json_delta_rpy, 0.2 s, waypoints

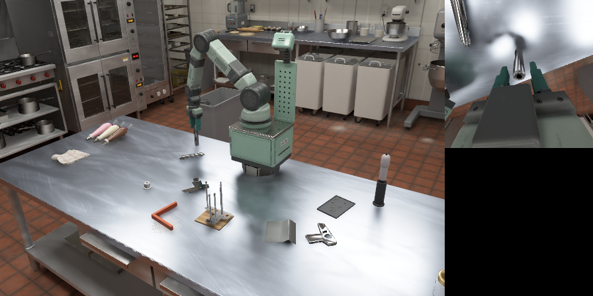R -40 -461 118, 0 0 -100, -29 -96 0, 46. Camera 1507 891 947, -72 -54 -43, -59 81 -4

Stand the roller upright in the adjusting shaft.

{"arm": {"position": {"x": 0.1, "y": 0.0, "z": 0.1}, "grip": 0.06}}
